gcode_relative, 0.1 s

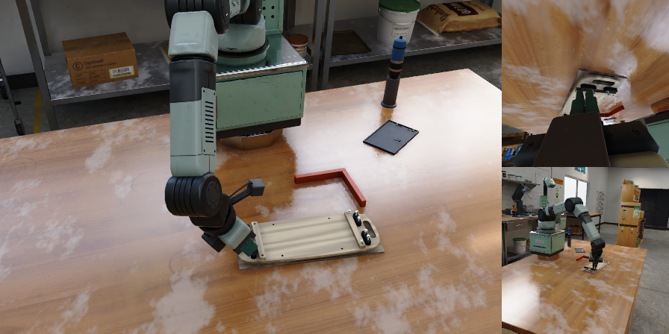R 486 -151 815, -20 47 -86, -93 -37 1, 6. Camera 1178 -361 1541, -77 24 -59, 30 95 0

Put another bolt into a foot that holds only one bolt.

G91 G1 X1.3 Y0.7 Z-2.0 A0.0 B0.0 C0.0 S3.8
